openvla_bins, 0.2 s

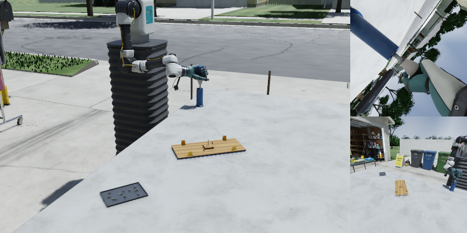R 202 -233 2027, 90 21 -38, 42 -22 88, 0, tips 35 60 104, 20 35 72, 5 36 74, -9 31 68, -21 31 69. Base. Camera 692, -1 -94 -35

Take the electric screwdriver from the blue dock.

128 108 120 128 128 128 0 128 128 128 128 128 128 128 128 128 128 128 127 129 128 127 128 128 128
